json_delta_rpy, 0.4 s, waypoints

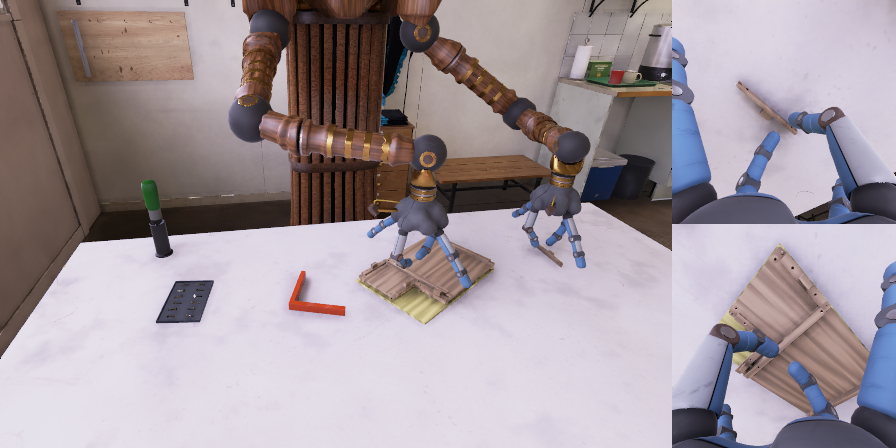R 681 55 64, 0 0 -100, -53 85 0, 26, tips 0 -23 163, 146 0 157, 0 22 163, -146 0 157. L 595 488 31, 0 0 -100, 1 -100 0, 26, tips 0 23 179, 146 0 157, 0 -23 179, -143 0 160. Base. Camera 1467 -303 629, -86 17 -48, 19 98 1

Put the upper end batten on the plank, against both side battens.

{"right": {"position": {"x": -0.1, "y": 0.0, "z": 0.1}, "thumb": {"thumb_x": 0.0, "thumb_y": 0.6, "thumb_z": 0.3}, "index": {"index_x": -0.2, "index_y": 0.0, "index_z": -0.1}, "middle": {"middle_x": 0.0, "middle_y": 0.0, "middle_z": 0.1}, "ring": {"ring_x": -0.4, "ring_y": 0.0, "ring_z": 0.0}}, "left": {"position": {"x": -0.9, "y": -0.1, "z": -10.4}, "rotation": {"roll": 0.0, "pitch": -0.1, "yaw": 0.0}, "thumb": {"thumb_x": 0.0, "thumb_y": 0.1, "thumb_z": 0.1}, "index": {"index_x": -0.5, "index_y": 0.0, "index_z": 0.5}, "middle": {"middle_x": 0.2, "middle_y": 0.4, "middle_z": 0.2}, "ring": {"ring_x": -4.1, "ring_y": 0.0, "ring_z": -4.1}}, "base": {"forward": 0.1, "left": 0.0, "turn_left": 0.0}}
